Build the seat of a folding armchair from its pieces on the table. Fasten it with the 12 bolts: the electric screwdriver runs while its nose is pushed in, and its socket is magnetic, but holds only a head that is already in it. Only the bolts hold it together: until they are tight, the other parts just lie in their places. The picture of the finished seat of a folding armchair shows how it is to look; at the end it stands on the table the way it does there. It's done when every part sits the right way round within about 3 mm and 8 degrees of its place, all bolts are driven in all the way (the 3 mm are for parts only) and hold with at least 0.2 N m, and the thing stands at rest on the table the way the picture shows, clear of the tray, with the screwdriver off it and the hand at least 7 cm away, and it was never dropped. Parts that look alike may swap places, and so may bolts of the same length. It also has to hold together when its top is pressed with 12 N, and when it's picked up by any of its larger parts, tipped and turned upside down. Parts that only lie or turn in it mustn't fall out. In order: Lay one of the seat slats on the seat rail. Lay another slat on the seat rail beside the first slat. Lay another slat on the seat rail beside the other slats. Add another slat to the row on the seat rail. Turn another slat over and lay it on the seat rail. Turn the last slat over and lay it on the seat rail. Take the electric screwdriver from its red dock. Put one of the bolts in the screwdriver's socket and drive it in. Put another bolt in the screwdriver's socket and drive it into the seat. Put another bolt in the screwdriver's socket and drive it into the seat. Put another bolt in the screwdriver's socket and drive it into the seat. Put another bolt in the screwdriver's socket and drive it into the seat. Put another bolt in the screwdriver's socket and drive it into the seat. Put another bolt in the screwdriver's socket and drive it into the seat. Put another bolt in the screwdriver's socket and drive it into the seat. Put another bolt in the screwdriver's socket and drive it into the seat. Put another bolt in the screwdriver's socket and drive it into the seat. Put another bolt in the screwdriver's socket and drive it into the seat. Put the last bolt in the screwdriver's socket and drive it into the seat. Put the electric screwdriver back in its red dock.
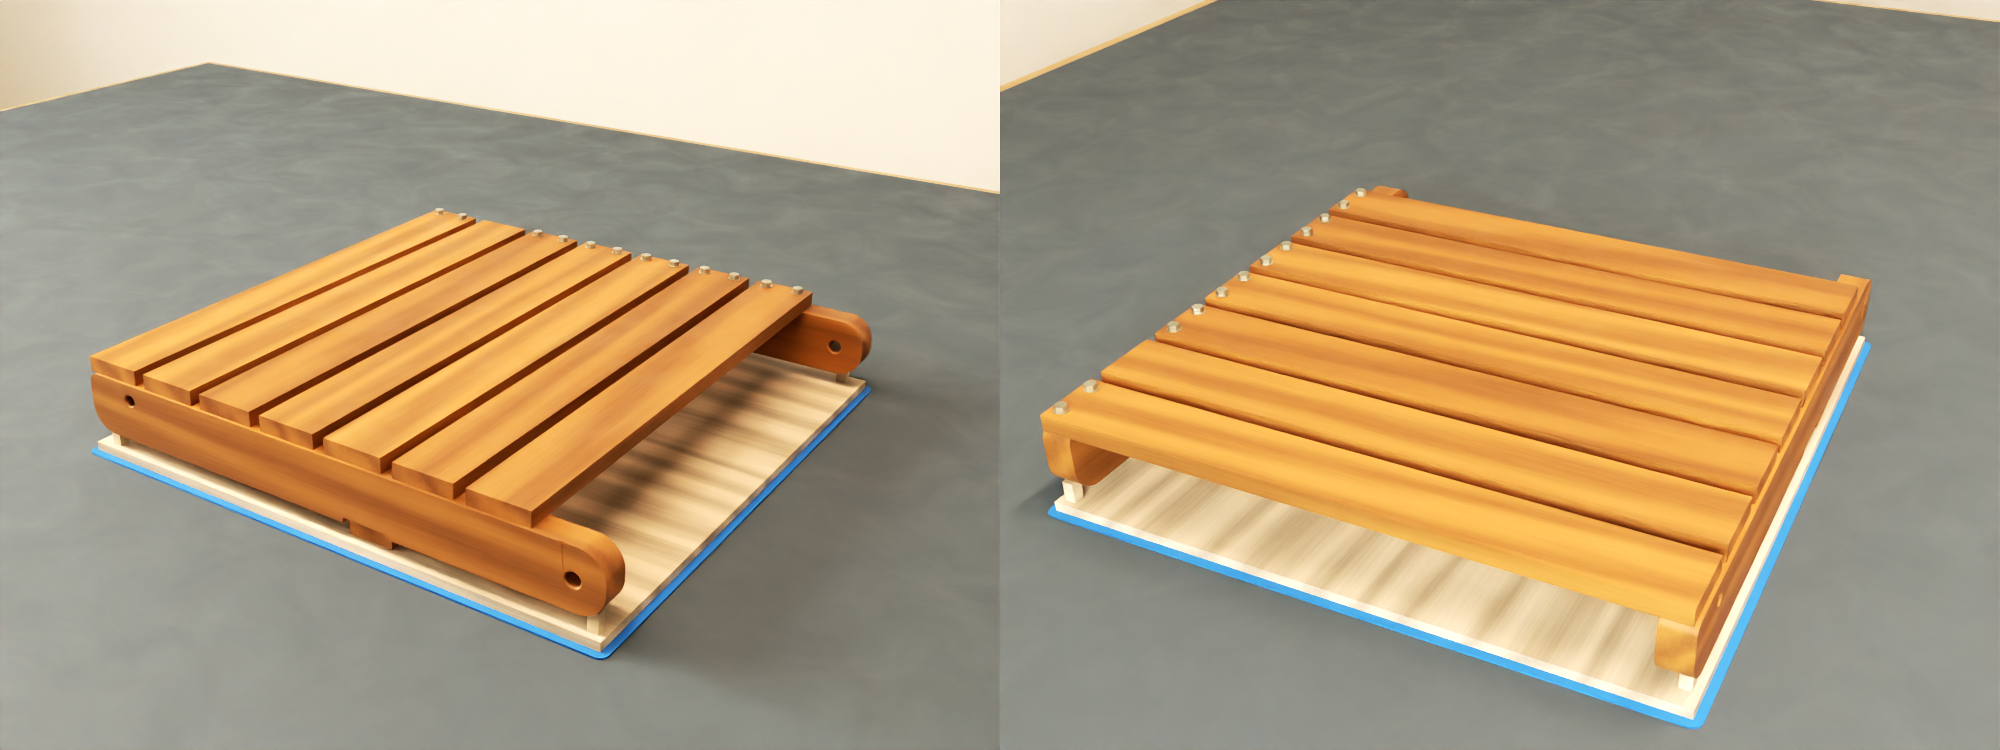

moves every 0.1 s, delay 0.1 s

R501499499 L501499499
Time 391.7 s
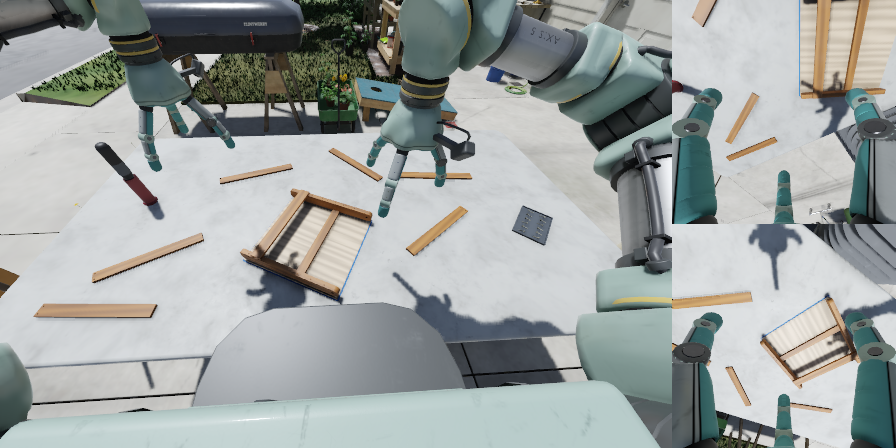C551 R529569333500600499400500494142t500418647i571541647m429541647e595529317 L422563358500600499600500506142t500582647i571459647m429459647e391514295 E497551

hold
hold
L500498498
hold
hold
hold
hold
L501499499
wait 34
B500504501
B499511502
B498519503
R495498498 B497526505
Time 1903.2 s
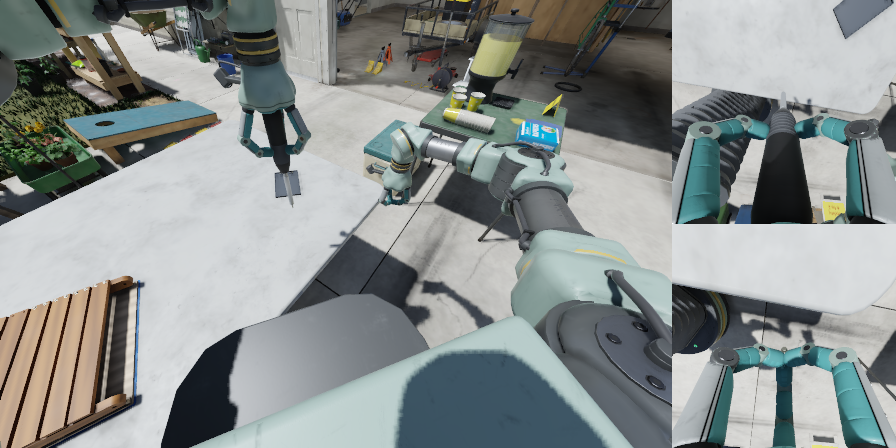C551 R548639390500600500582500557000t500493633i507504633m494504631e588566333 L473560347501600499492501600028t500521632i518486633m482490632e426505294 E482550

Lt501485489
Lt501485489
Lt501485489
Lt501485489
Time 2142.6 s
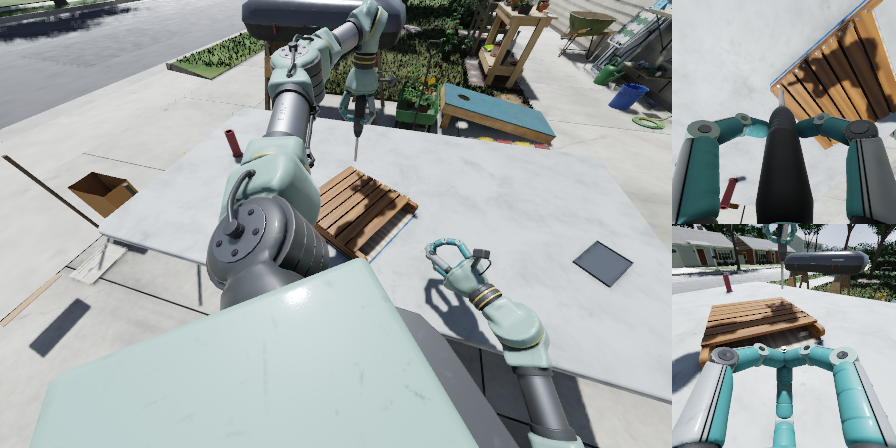C550 R563621333461514591582550528000t500493633i507504632m494504633e580619209 L517585428497600496564499423028t500522633i520487633m483491632e481537372 E567550

L513492472496464500500
L513491471495462500500
L514492470495462501500
L513493469495462501500t500484489
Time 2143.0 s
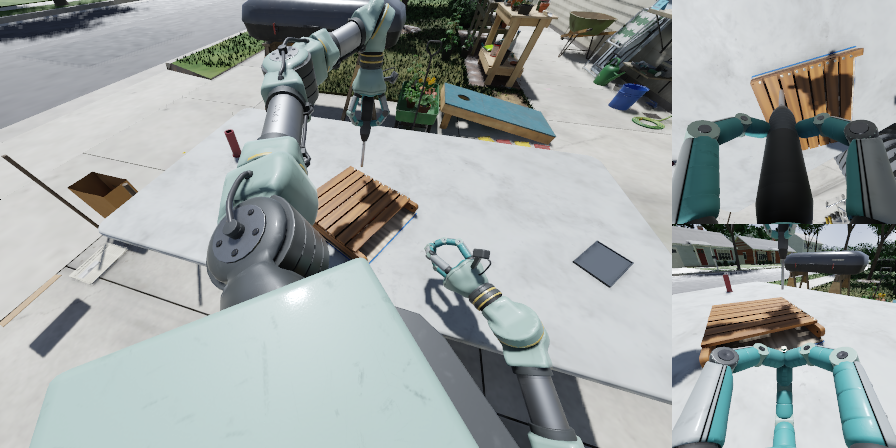C550 R563621333461514591582550528000t500493633i507504632m494504633e580619209 L522583418501599489591495460028t500522633i520487633m483491632e477538372 E567550

L513494468494462502500m518511486
L513493468494462503500e498509501
L513493470493462504500
L513493471493462504500
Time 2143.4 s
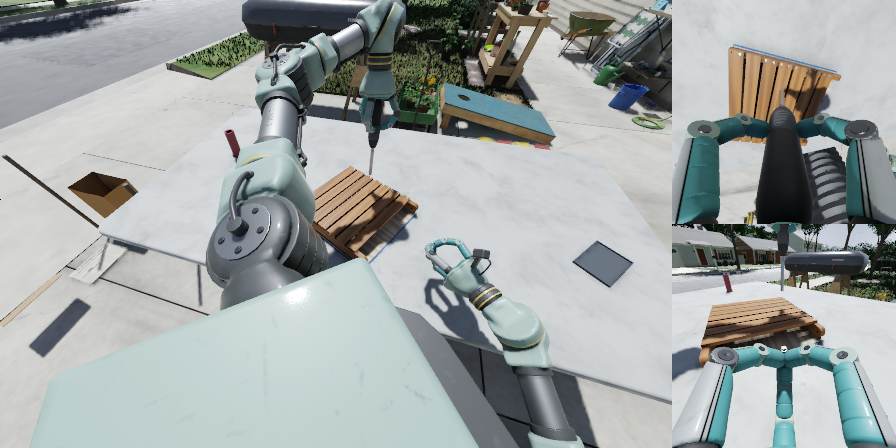C550 R563621333461514591582550528000t500493633i507504632m494504633e580619209 L528582407504599483600497509028t500522633i520487633m483491632e474541372 E567550

L513493470493462505500
L513493468493462505500
L513494468492462506500
L513494468492462506500
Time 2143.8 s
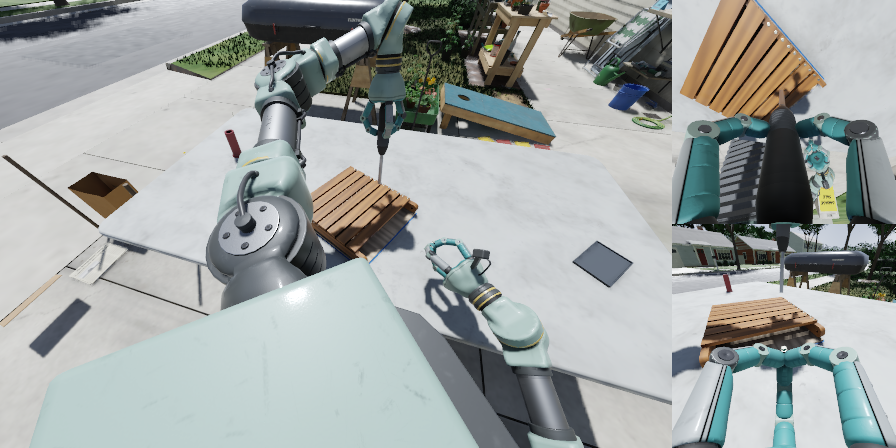C550 R563621333461514591582550528000t500493633i507504632m494504633e579619209 L534580396508597477583506555028t500522633i520487633m483491632e473543372 E567550

L513494468491463507500
L513493469491463508500i478512482
L514493470491463509500
L515493470491463509500
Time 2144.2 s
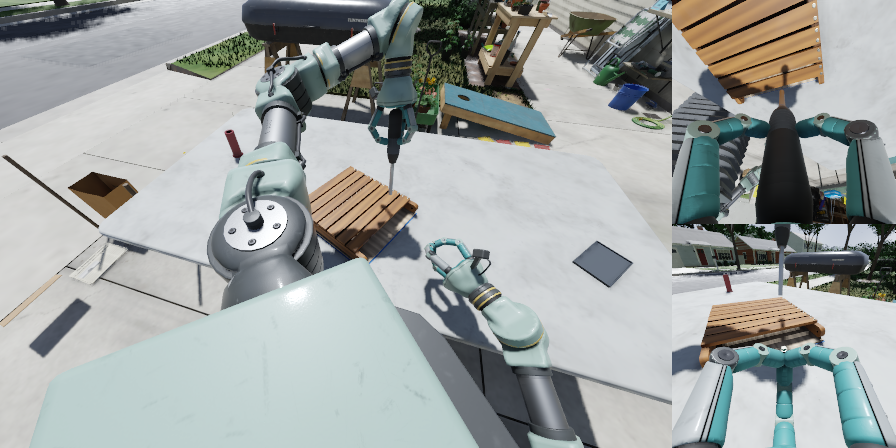C550 R563621333461514591582550528000t500493633i507504632m494504633e579619209 L539578384511595471546521586028t500522633i520486633m483491632e473546372 E567550

L514494470490464509500
L513495471490464510500
L513495471490464511500
L514494471489464511500
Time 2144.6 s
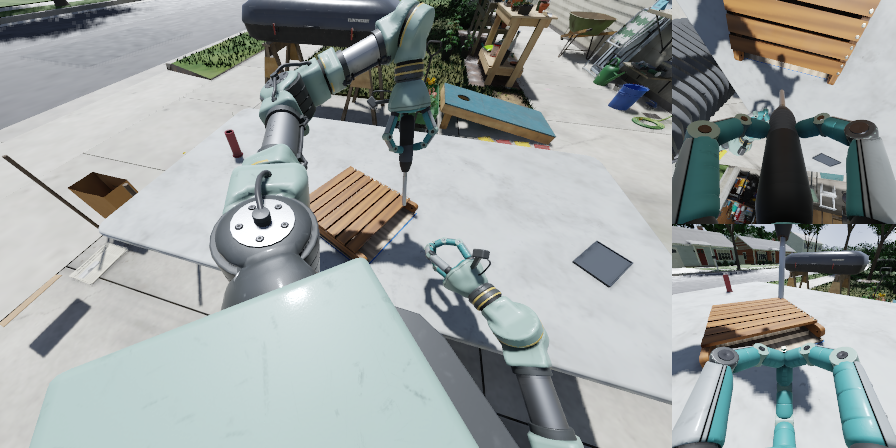C550 R563621333461514591582550528000t500493633i507504632m494504633e579619209 L545577374514593465499536593028t500522633i520486633m483491632e474548372 E567550

L513494472489465512500
L512494472489465512500
L513493471488465513500
L513494471488467513500
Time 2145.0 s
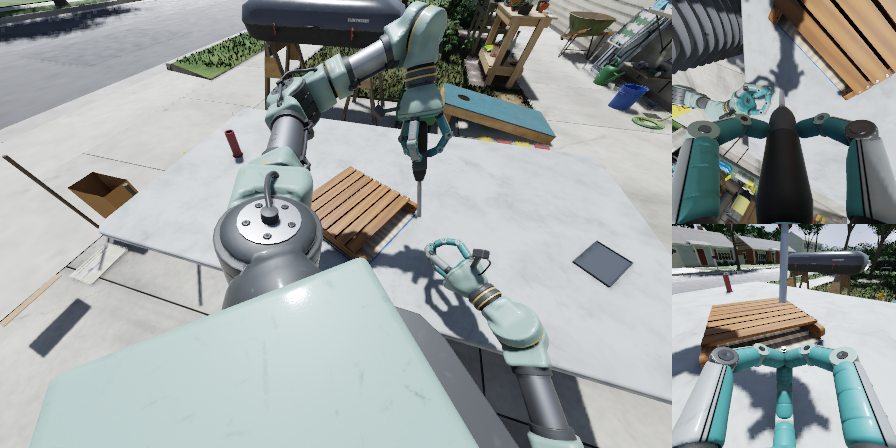C550 R563621333461514591582550528000t500493633i507504632m494504633e579619209 L551576364518590459452544576028t500522633i520486633m483491632e477551372 E567550

L511497473490473511500
L508501477493480508500
L505504484496489504500e502504500
L502505491
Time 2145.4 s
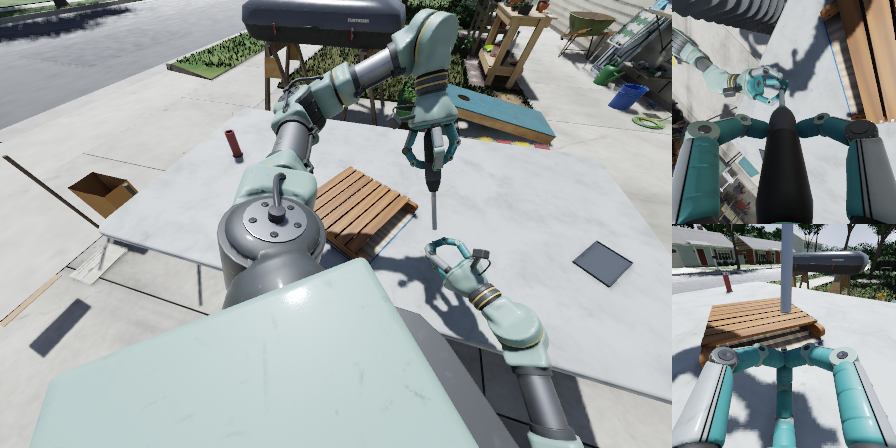C550 R563621333461514591582550528000t500493633i507504632m494504633e579619209 L555576355520587455426543552028t500522633i520486633m482491632e479555373 E567550

hold
Lm519510486
hold
hold
hold
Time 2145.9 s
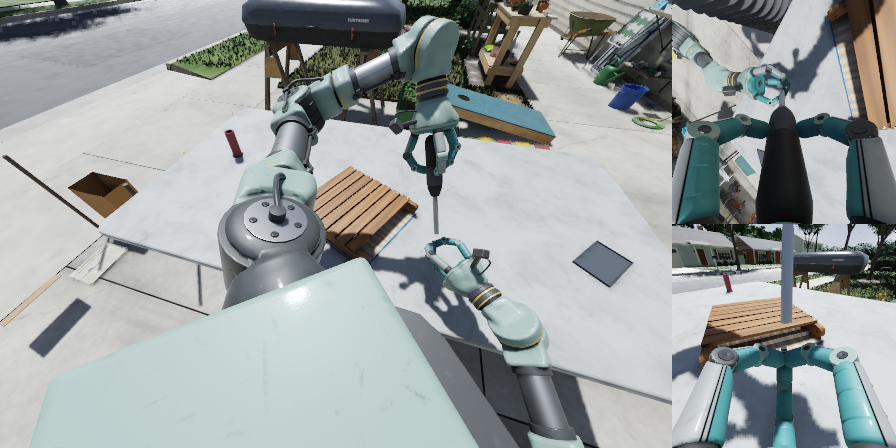C550 R563621333461514591582550528000t500493633i507504632m494504633e579619209 L555577353520587455424543548028t500522633i520486633m482491632e479555373 E567550

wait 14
Li478512482
hold
hold
hold
hold
hold
hold
Lm519509487
hold
hold
hold
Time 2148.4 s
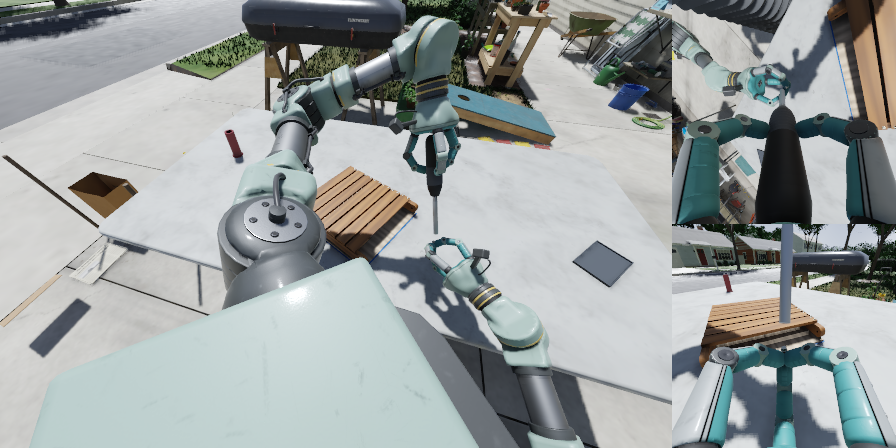C550 R563621333461514591582550528000t500493633i507504632m494504633e579619209 L555577353520587455424543548028t500522633i520486633m482491632e479555373 E567550

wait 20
Li478513482
L497500498501500500500
L495504497502499499500
L495506496502499499500
L498507496
L500506496
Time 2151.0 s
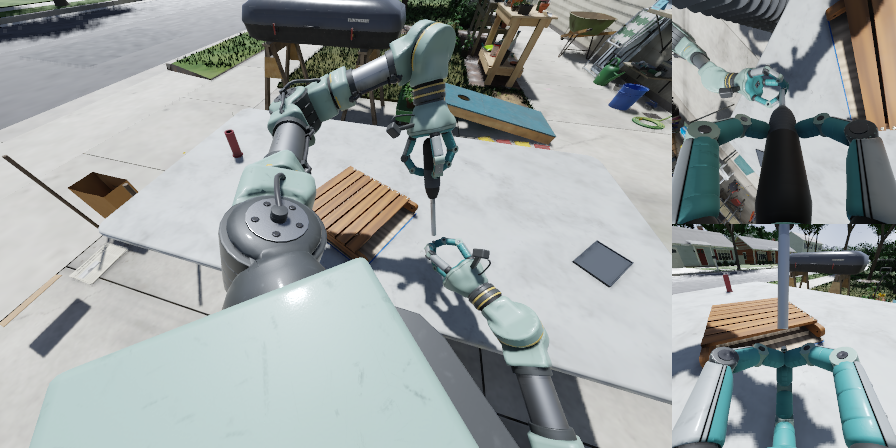C550 R563621333461514591582550528000t500493633i507504632m494504633e579619209 L554579353521587456424543549028t500522633i520486633m482491632e477555372 E567550

L501505496
L501504496501500500500
L500502496
L500500496
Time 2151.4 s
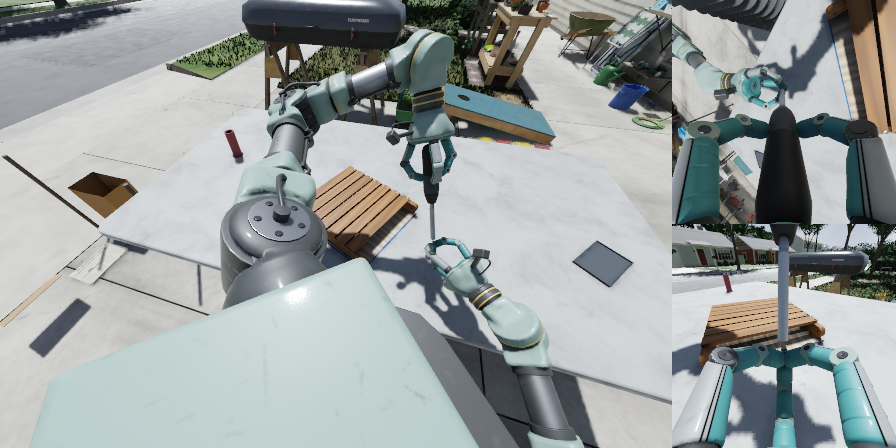C550 R563621333461514591582550528000t500493633i507504632m494504633e579619209 L555582352521588457424543549028t500522633i520486633m482491632e476556372 E567550

L500499496501500501500
L500498496502500501500
L500498496i478513481
L501497496m519508487
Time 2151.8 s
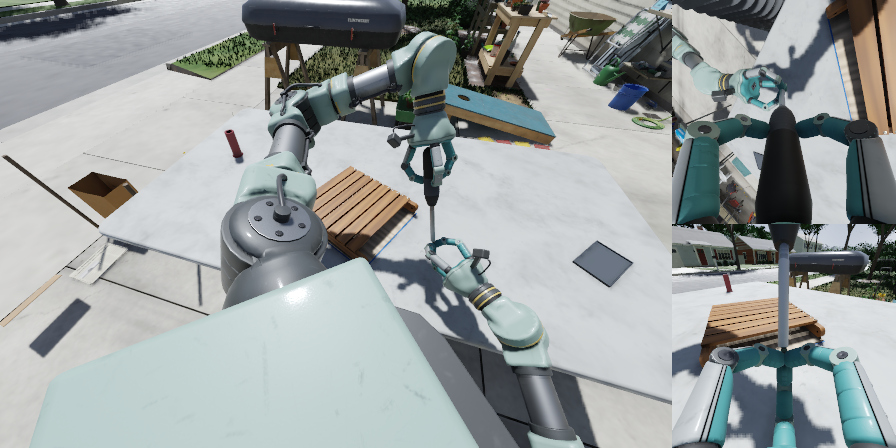C550 R563621333461514591582550528000t500493633i507504632m494504633e579619209 L555583351521588458424541550028t500522633i520486633m482491632e477557372 E567550

Ri494497495 L501497495501500500500
L501496494502500501500
L502495493504500502500
L504493490506500503500
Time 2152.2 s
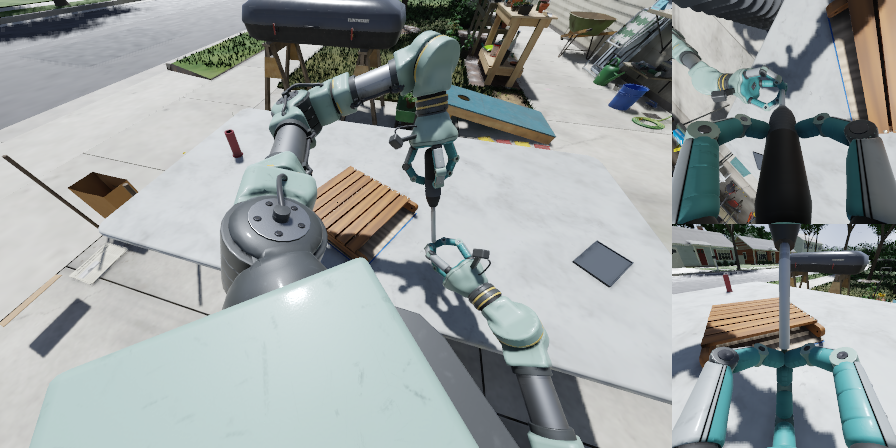C550 R563621333461514591582550528000t500493633i507504632m494504633e579619209 L556583350520589460423540550028t500522633i520486633m483491632e478557372 E567550

L505493487508501504500i477513481
L505492485510500504500
L506492483511500505500
L505493483512500505500
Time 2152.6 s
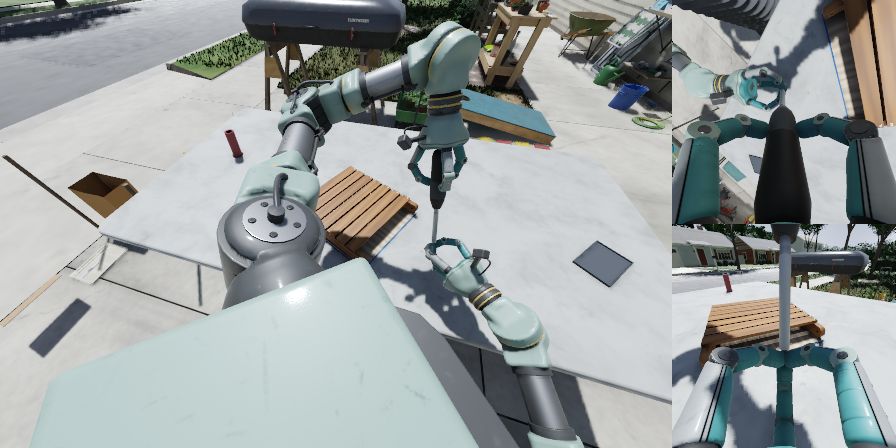C550 R563621333461514591582550528000t500493633i507504632m494504633e579619209 L557581347517593467422533553028t500522633i520486633m482491632e484555373 E567550

L505494483512500505500
Ri494496495 L505495483511500505500
R499497499 L505496483510500505500
L504497486508500504500
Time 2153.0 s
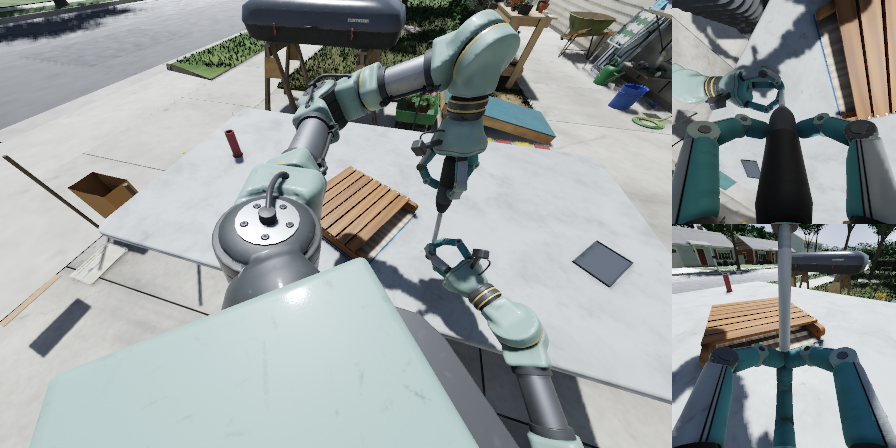C550 R563621333461514591582550528000t500493633i507504632m494504633e579619209 L560580341510598483420518557028t500522633i520486633m483491632e494552372 E567550

L502497491506500503500
L500497495
L499498497
L499498498501500500500
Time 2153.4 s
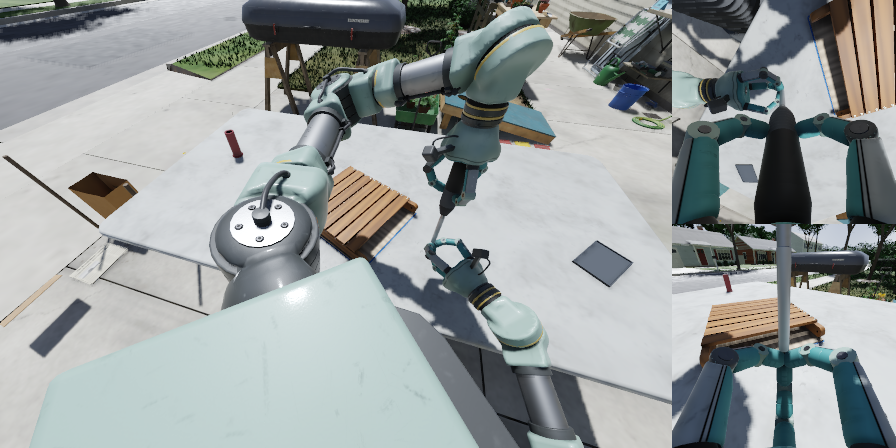C550 R562621333461514591582550528000t500493633i507504632m494504633e579619210 L561579338506599492420510559028t500521633i520486633m483490632e500549371 E567550

hold
hold
hold
hold
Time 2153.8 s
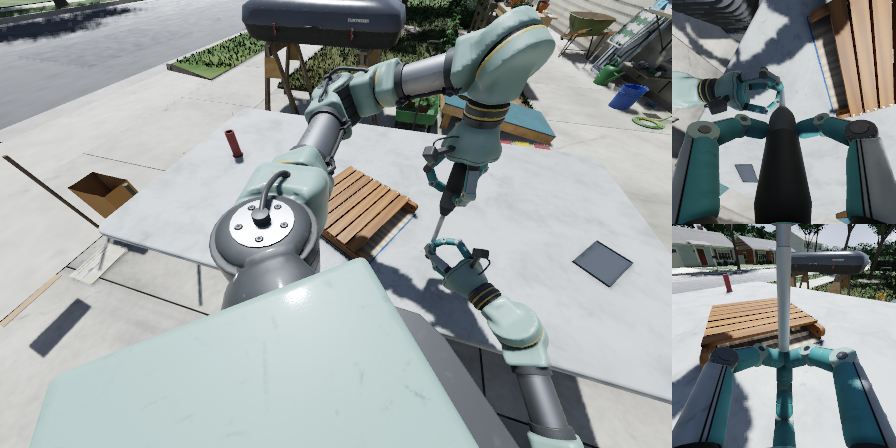C550 R563621333461514591582550528000t500493633i507504632m494504633e579619210 L561579337506600493420509559028t500521633i520486633m483490632e500548371 E567550

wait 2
L497499496501502499500
L492498492504504495500
L490498487508507494500
L493497484511508495500m519509488
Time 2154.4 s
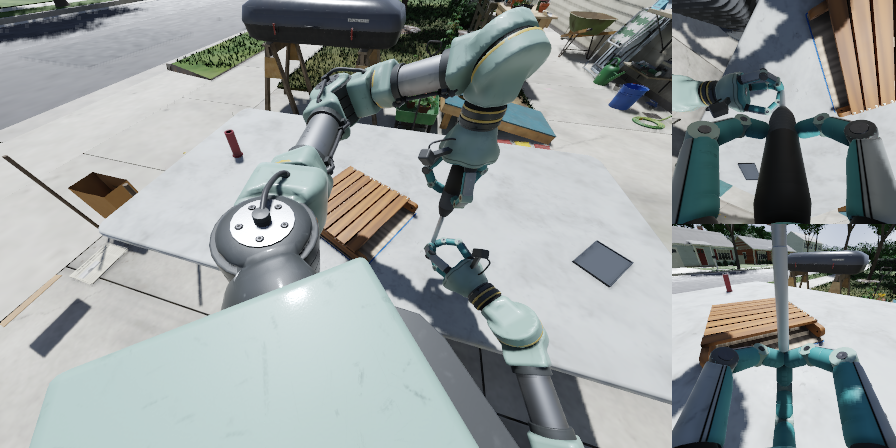C550 R562621333461514591582550528000t500493633i507504632m494504633e579619209 L559579336509599495422510562028t500521633i520486633m483490632e499549371 E567550

L501497482513510500500
Ri495496495 L509498482513511506500
L515498485510512511500e538475488
L519499492504512515500t500485490
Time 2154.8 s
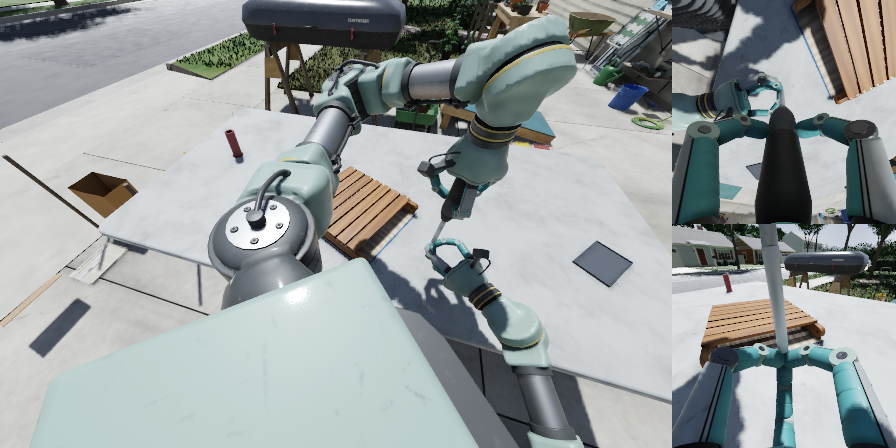C550 R563621333461514591582550528000t500492633i507504632m494504633e580619209 L561579330508599510431498573028t500521633i520486633m482491632e506545370 E567550

L518499502497512515500
Rt500503499i494496494 L513501512490513511500m518508488
Ri494495494m506496496 L505500518486513505500
Rm506496495 L495498519485513497500
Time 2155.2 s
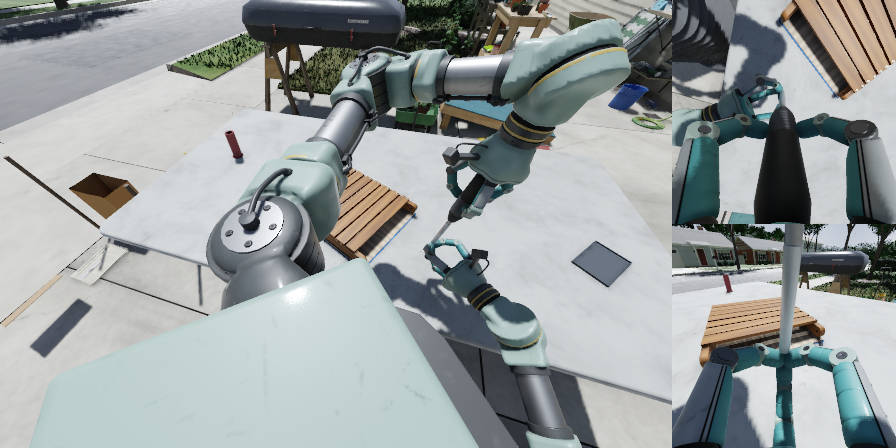C550 R562622333461514591582550528000t500492633i507504632m493504633e578619210 L566580332492600504445492583028t500521632i520486633m482491632e514539367 E567550

Rt500503498 L486497514488512491500
Rt500502499i495496495m505497496 L479497506495512486500i477513480
L478497496502512485500m519509487
L483498486509513487500
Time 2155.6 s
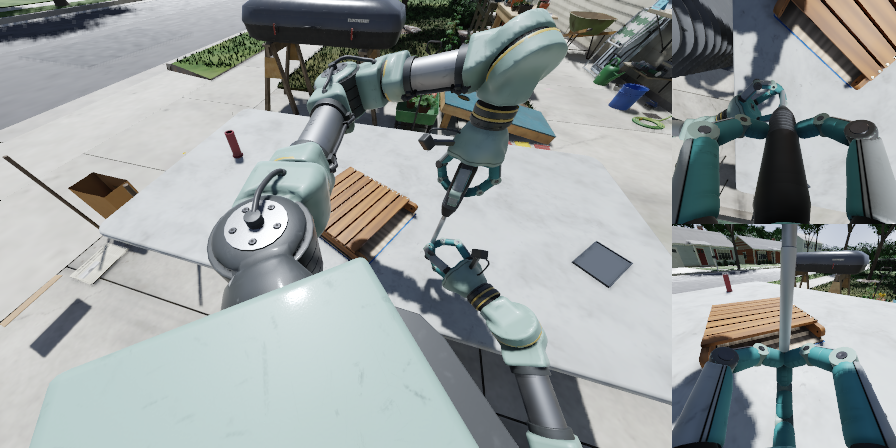C550 R562621333461514591582550528000t500492633i507504632m493504633e579619209 L562579336504600492460509591028t500521632i519486633m482491632e502544370 E567550

L492498480513513494500
L503498477515513501500
L513499481513512508500i477514480
L519499488508512514500
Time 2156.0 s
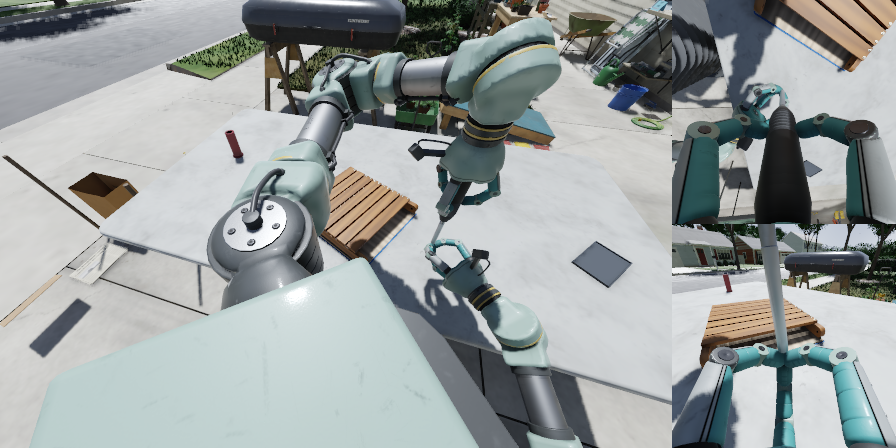C550 R563621333461514591582550528000t500492633i507504632m493504633e579619209 L560579330511599507477496597028t500521632i519485633m482491632e501543371 E567550

L520499499500512515500
L516498509492513513500i477513481
L508498516487512507500
L498498519485512500500i477514480
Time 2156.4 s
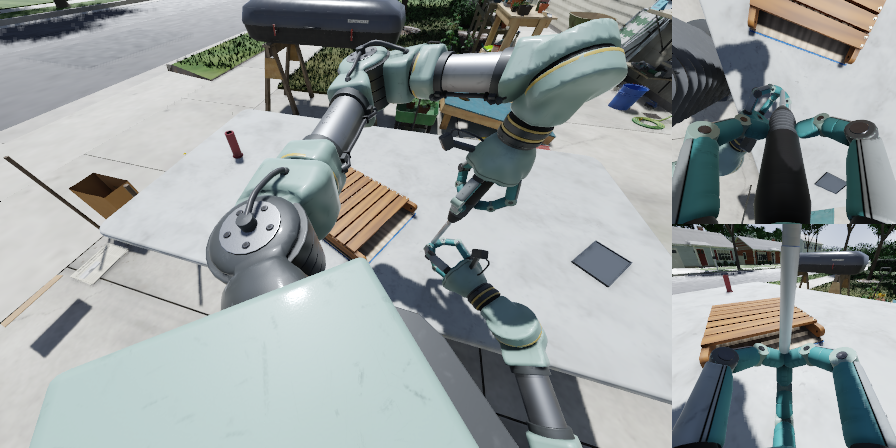C550 R562621333461514591582550528000t500492633i507504632m493504633e578619210 L566580331494600504494495600028t500521632i519485633m482491632e513537367 E567550

L490497514489512494500
L484496503496513489500
L486496492503513490500
Ri495496495 L494497488507512495500
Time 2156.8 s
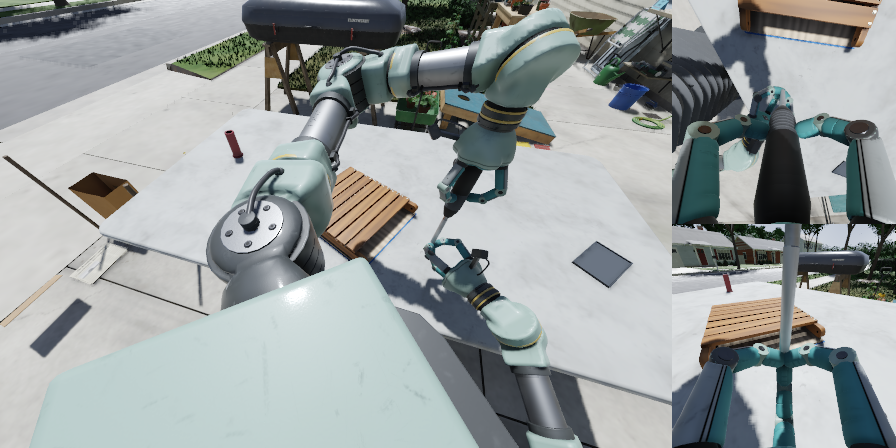C550 R562621333461514591582550528000t500492633i507504632m493504633e579619209 L563579335502600493511507599028t500521632i519485633m482491632e504540369 E567550

L501496489507509500500
L502496493
L501495497
L499494499
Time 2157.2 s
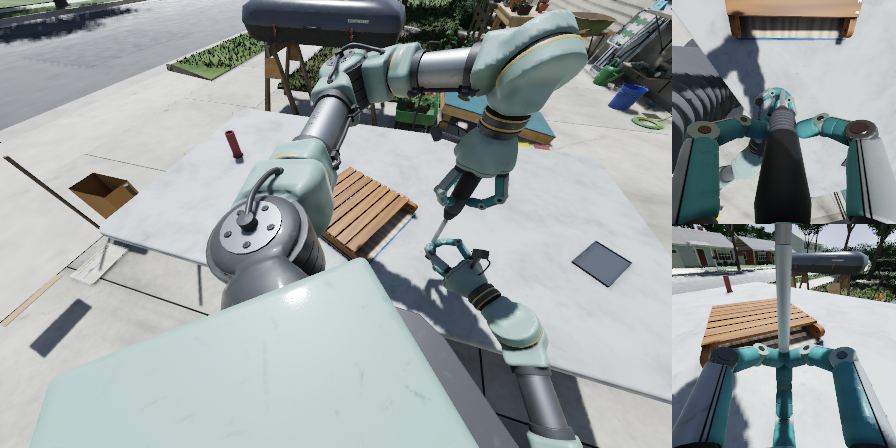C550 R563621333461513591582550528000t500492633i507503632m494504633e579619210 L563579332503600500521499598028t500521632i519486633m482491632e504539370 E567550

Lm519508487
hold
hold
L500496498
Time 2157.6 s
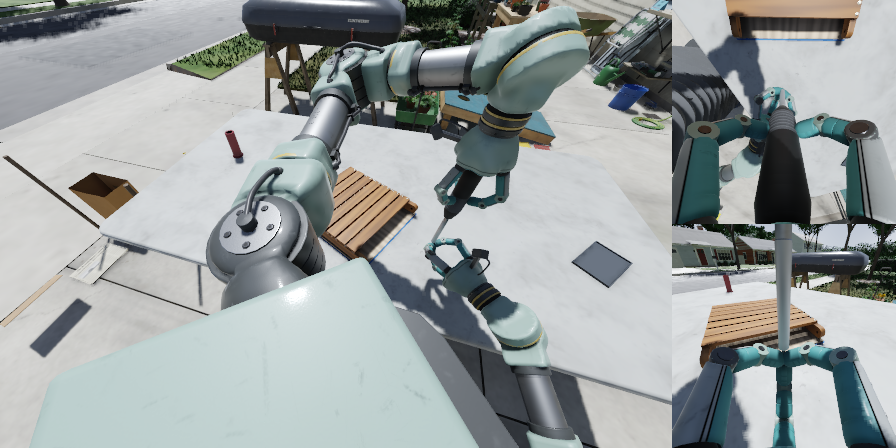C550 R563621333461514591582550528000t500492633i507503632m494504633e579619210 L563578332503600500521500598028t500521632i519485633m482491632e504538369 E567550

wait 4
Li478514481
hold
hold
hold
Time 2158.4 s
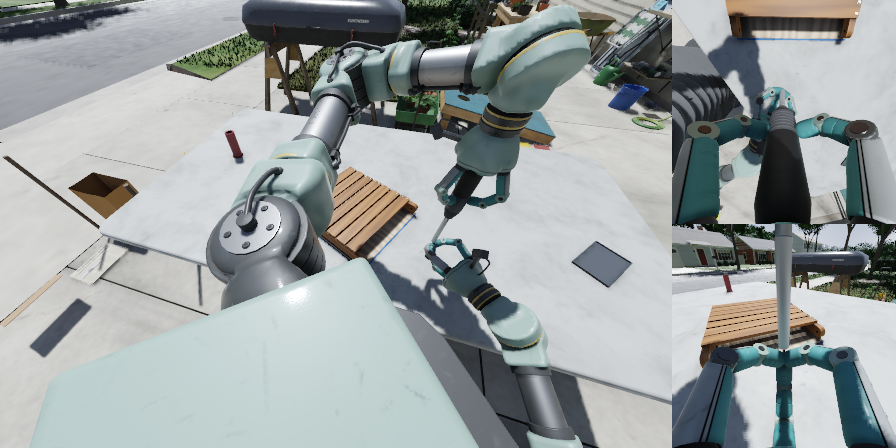C550 R563621333461514591582550528000t500492633i507503632m494504633e579619210 L563578332503600500521500598028t500521632i519486633m482491632e504538369 E567550

hold
hold
Ri494497495 Lt501485491
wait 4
Lt501486491
Lm519507488
hold
hold
Ri496498497m503498498
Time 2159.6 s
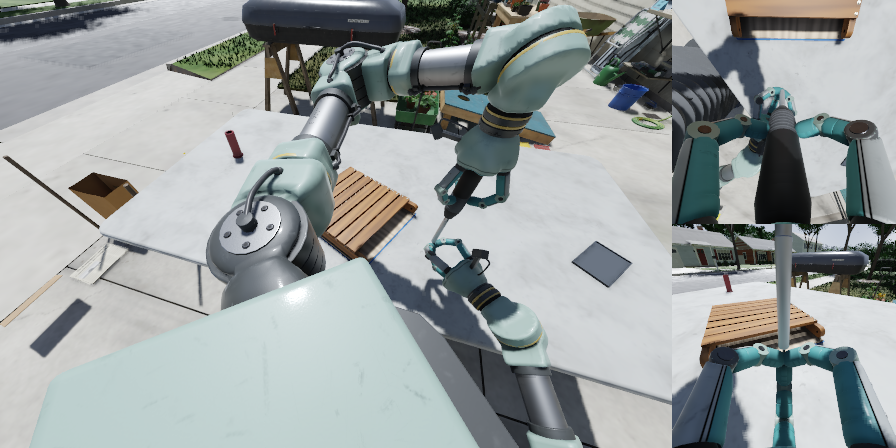C550 R563621333461514591582550528000t500492633i507503632m494504633e579619209 L563578332503600500521499598028t500521633i520486633m483490632e504538369 E567550

Rt500501500i499499499m501499499 Li478513482
Rt500499500i501500500m499500500
Rt500497500i502501500m498501500
Rt500496500i503502500m497502500
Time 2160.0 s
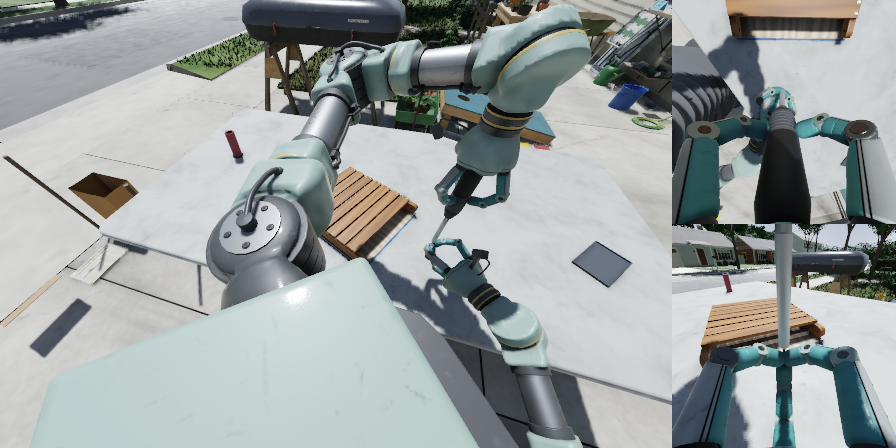C550 R563621333461514591582550528001t500492633i508503633m493504633e579619209 L563578332503600500521499598028t500521633i520486633m482490632e504538369 E567550

Rt500496500i503503500m496502500
hold
hold
hold
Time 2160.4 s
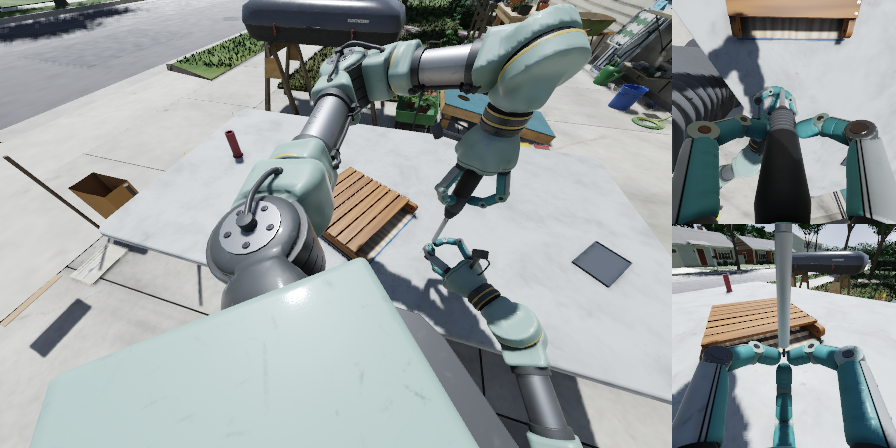C550 R563621333461514591582550528010t500487633i511506633m489506633e579619209 L563578332503600500521500598028t500521633i520486633m482490632e504538369 E567550

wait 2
L499496498
L498494498
L498491499
R500498497 L499489499
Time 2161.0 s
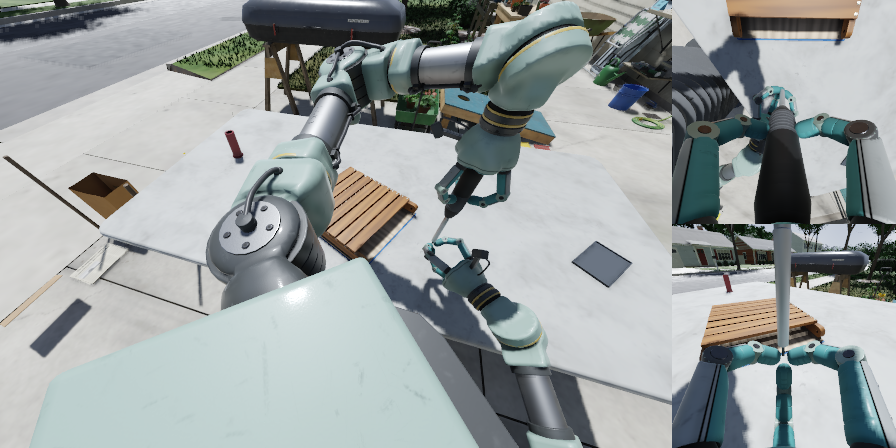C550 R563621333461514591582550528010t500487633i511506633m489506633e579619209 L563577332503600500521499598028t500521633i520486633m482490632e504538369 E567550

R502498492 L499486499
R505496484499500500500 L498485502501499500500
R511493472495500498500 L492489514503494501500
R516489462491500496500 L485496528505488502500
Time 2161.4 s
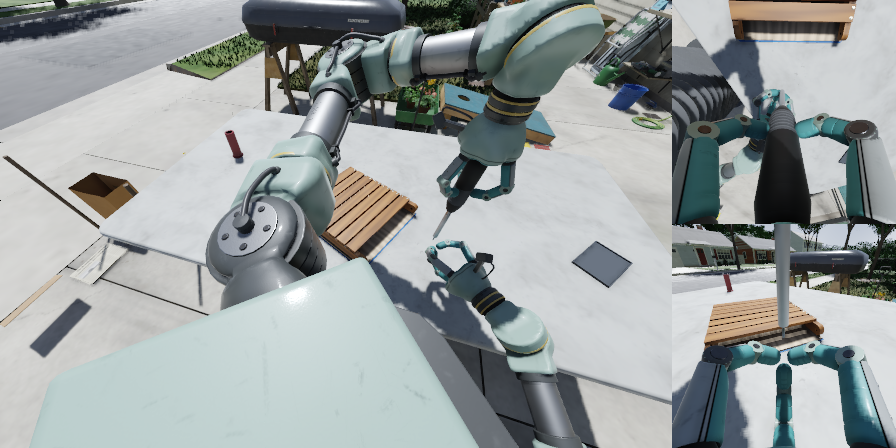C550 R564621329461515591582550528010t500487633i511506633m489506633e580619207 L562573333503600501520499598028t500521633i520486633m482490632e504535369 E567550

R521486455487500495500e536478465 L480502539508483502500
R522484452486500495500 L477506543509480502500i478514481
R523482450486500495500 L476507546509479502500
R523482449486500495500 L475506549510480502500
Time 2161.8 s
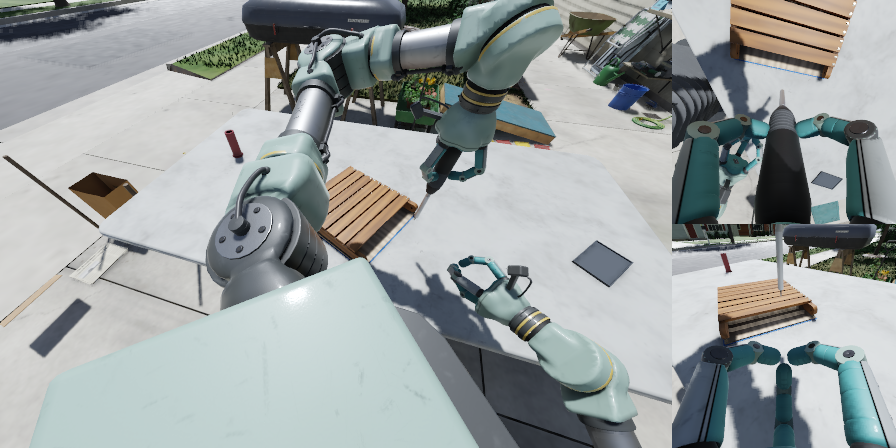C550 R572616313463532587585548519010t500487633i511506633m489506633e592611194 L555574349499599510498490599028t500521633i520486633m483490632e495534371 E567550

R523483449485500495500 L476507549510480501500i478513482
R524484450485500495500 L477507548511480500500
R524483450486500495500 L478508548511480500500i478513481e478501501
R523482450486500495500 L479507548511480499500
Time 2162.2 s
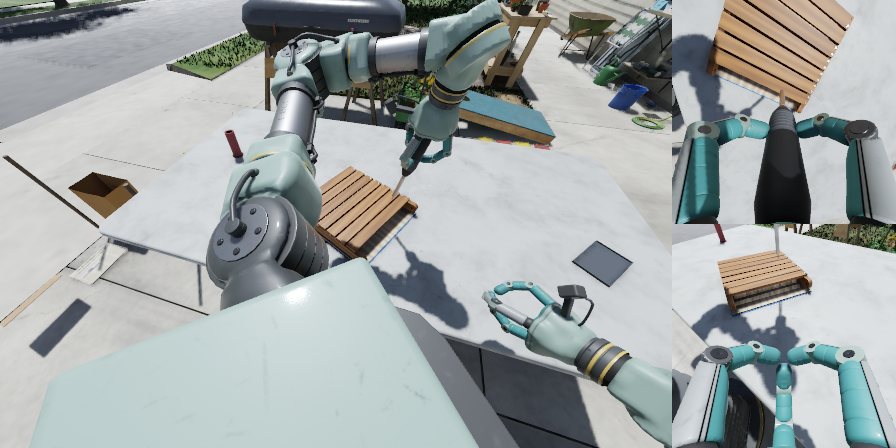C550 R582611294466550580589545509010t500487633i511506633m489506633e604598180 L546578368494597522472477593028t500521633i520486633m483490632e483536372 E567550

R523481450485500495500 L478507547512481499500
R523482451485500495500 L477508545512481498500e481504499
R523482452485500495500 L475509545512481497500
R522482452486500495500 L474509547512481497500m518508487
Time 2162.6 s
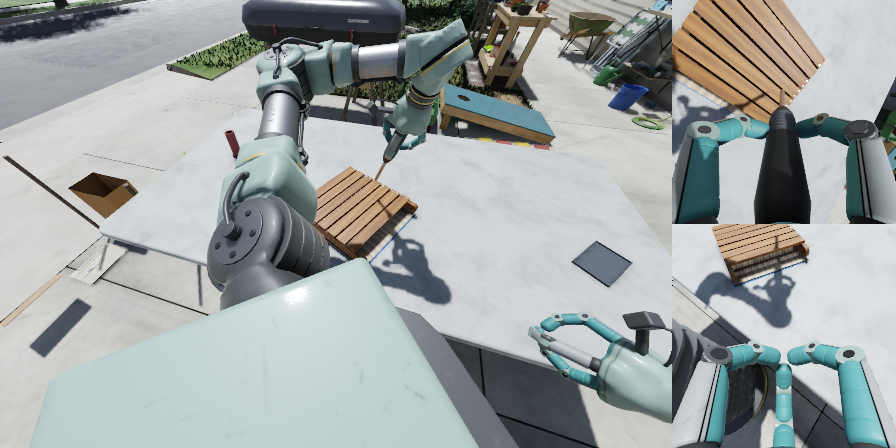C550 R591604275471567569592540500010t500487633i511506633m489506633e610582167 L537582387488594533449466579028t500521633i520485633m483490632e475537372 E567550

R522481452486500494500 L474508548512482496500
R522482451486501494500 L476510547512482496500
R522483451485501495500 L479512541512484496500
R523482452485501495500 L484513532510487497500
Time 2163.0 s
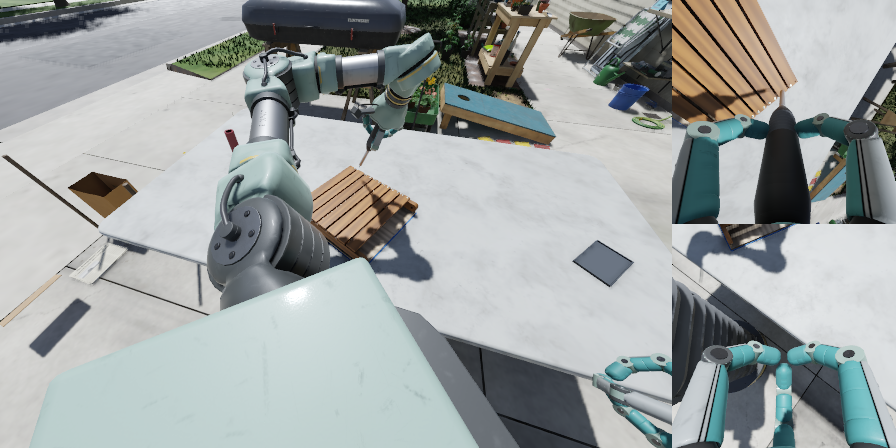C550 R599599259476579557594533494010t500487633i511506633m489506633e612567156 L529585404484589542432459561028t500521633i519485633m483490632e468541371 E567550

R523482451485500495500 L490514519507493498500
R524482450486500494500 L495514508503497499500
R524482450486501494500 L498510501
R524481451485501494500 L499506498
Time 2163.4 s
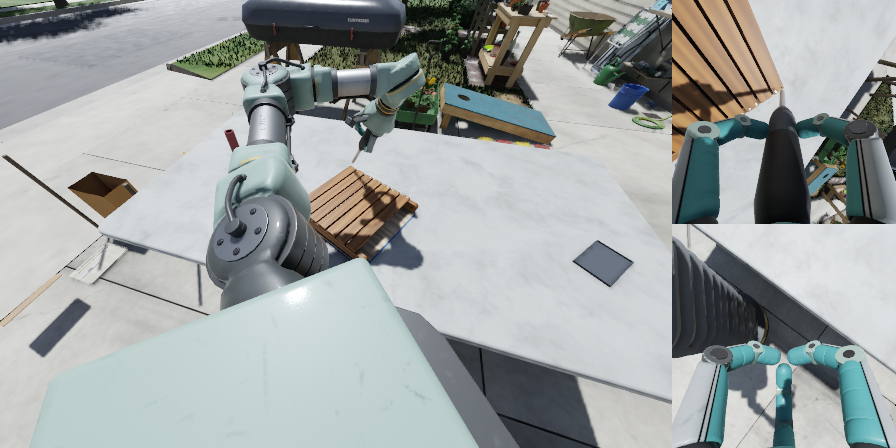C550 R610592237484590539596523487010t500487633i511506633m489506633e610554147 L524592414481585548425456548028t500521633i519485633m483490632e465544371 E567550

R524483452485501494500
R525484452485501494500
R524484451485501494500
R522483451486501494500
